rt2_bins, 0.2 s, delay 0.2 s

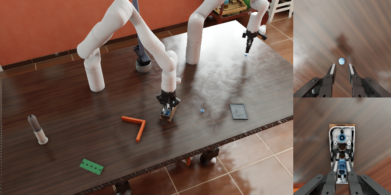R 432 -16 48, 0 0 -100, 67 74 0, 18. L 160 685 60, 0 -1 -100, 76 -65 1, 30. Camera 1359 -447 1132, -68 23 -70, 36 93 -4

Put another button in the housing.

0 128 128 128 129 129 128 219 128 128 128 128 128 128 165
